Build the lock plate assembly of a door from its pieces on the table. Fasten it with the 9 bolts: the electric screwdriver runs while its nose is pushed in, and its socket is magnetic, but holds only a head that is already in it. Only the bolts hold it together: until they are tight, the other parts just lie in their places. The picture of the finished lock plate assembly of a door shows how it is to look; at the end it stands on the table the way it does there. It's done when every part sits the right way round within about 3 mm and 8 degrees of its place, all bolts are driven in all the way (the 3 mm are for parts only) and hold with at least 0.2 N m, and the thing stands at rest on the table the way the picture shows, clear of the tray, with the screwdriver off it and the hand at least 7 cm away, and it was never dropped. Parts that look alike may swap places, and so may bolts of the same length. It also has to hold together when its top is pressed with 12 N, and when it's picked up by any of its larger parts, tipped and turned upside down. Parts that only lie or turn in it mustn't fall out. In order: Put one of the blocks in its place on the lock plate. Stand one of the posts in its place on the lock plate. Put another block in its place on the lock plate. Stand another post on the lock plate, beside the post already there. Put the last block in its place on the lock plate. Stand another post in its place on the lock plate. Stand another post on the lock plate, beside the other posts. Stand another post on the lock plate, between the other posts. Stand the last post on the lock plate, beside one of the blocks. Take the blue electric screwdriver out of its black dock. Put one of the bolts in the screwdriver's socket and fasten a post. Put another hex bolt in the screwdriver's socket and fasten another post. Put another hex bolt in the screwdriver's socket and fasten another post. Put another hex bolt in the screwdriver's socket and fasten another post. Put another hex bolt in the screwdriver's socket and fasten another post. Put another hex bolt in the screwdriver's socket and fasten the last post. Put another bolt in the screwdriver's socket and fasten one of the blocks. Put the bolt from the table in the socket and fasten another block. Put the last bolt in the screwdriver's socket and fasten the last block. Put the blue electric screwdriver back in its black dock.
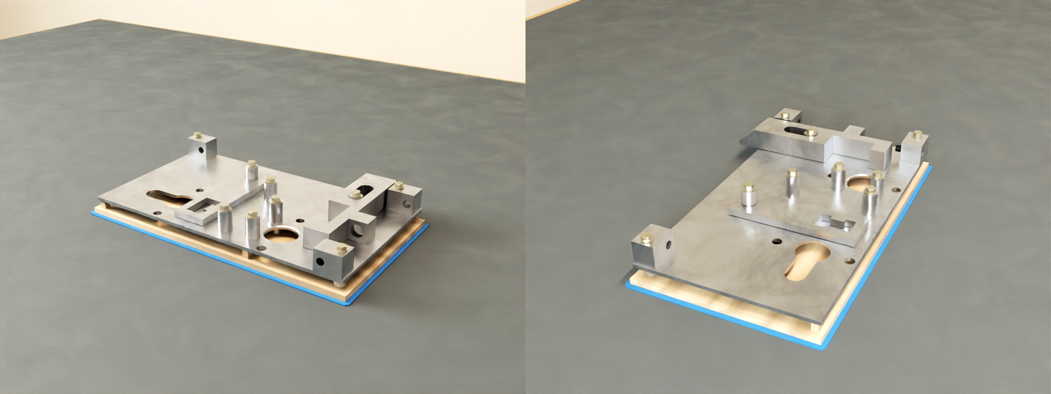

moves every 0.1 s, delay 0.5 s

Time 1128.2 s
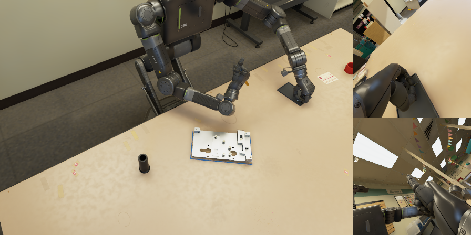C550 R568699501479463590580441494000t567594579i522533569m505528564r489525560l473539573e494734499 L660764499500600500444499583000t517463606i519449608m506456570r490460562l479461556e632703595

hold
Le474544497
L499499501
L500500504
R498498501 L501496503i500501499
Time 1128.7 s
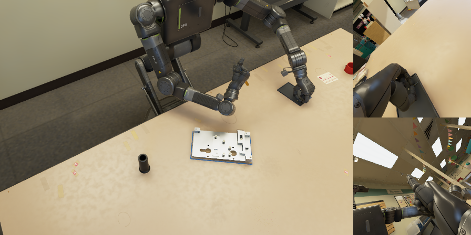C550 R568699501479463590580441494000t567594579i522533569m505528564r489525560l473539573e494733499 L660764499500600500444499583000t517463606i519449608m506456568r490459560l478460555e632703595

L500493501l501500501
L499491500r500500501
L499489500m500500501
L499488500
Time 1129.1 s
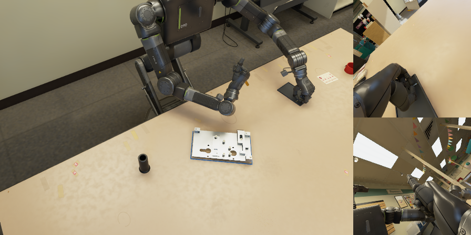C550 R568699501479463590580440494000t567594579i522533569m505528564r489525560l473539573e494734499 L660764499499600500444499583000t518463606i519449608m506456568r490458560l478460555e625714595

L498488500
L498490500
hold
hold
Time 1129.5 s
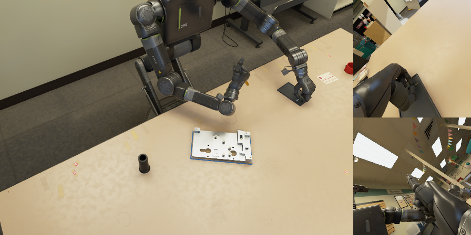C550 R568699501479463590580441494000t567594579i522533569m505528564r489525560l473539573e494734499 L660762499500600500444499583000t518462606i519448608m506456568r490458561l479460555e626713595

L498498500
hold
hold
hold
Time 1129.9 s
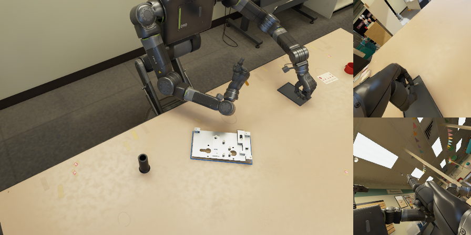C550 R568699501479463590580441494000t567594579i522533569m505528564r489525560l473539573e494734499 L660758499500600500444499583000t518462606i519448608m506457569r490458561l479460555e627712595

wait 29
L497497503
L494494508500498500500
L489491514500496500500
L485489521500494500500
L481488527500492500500
L476487533500490500500
L472487537500487500500
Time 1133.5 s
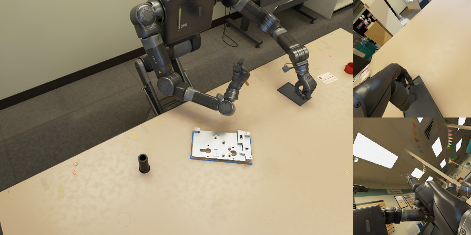C550 R568699501479463590580441494000t567594579i522533569m505528564r489525560l473539573e494734499 L659757499500600500444499583000t518462606i519448608m506457569r490458561l479460555e627712597

L471488540501484500500
L471490540501482500500
L474493536501481500500
L477498532501481501500e496497516
